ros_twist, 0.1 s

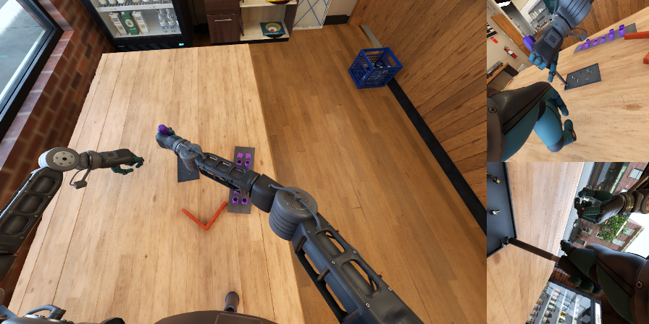R 589 355 133, 92 27 -29, -28 96 1, 0, tips 65 95 79, 21 29 72, 5 27 64, -12 30 65. L 421 479 72, 0 0 -100, -71 71 0, 3, tips 18 -34 107, 18 -60 108, 6 -43 74, -10 -40 66. Base. Head 7 66. Camera 219 7 707, 41 5 -91, 12 -99 0

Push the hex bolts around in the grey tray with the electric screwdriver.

right_twist: {linear: {x: -0.001, y: -0.001, z: -0.015}, angular: {x: 0.00, y: 0.00, z: 0.00}}
right_gripper: {position: 0.000}
right_thumb: {thumb_x: 0.000, thumb_y: 0.000, thumb_z: 0.000}
right_index: {index_x: 0.000, index_y: 0.000, index_z: 0.000}
right_middle: {middle_x: 0.000, middle_y: 0.000, middle_z: 0.000}
right_ring: {ring_x: 0.000, ring_y: 0.000, ring_z: 0.000}
left_twist: {linear: {x: 0.000, y: 0.000, z: 0.000}, angular: {x: 0.00, y: 0.00, z: 0.00}}
left_gripper: {position: 0.003}
left_thumb: {thumb_x: 0.000, thumb_y: 0.000, thumb_z: 0.000}
left_index: {index_x: 0.000, index_y: 0.000, index_z: 0.000}
left_middle: {middle_x: 0.000, middle_y: 0.000, middle_z: 0.000}
left_ring: {ring_x: 0.000, ring_y: 0.000, ring_z: 0.000}
cmd_vel: {linear: {x: 0.000, y: 0.000}, angular: {z: 0.00}}
head: {pan: 0.00, tilt: 0.00}
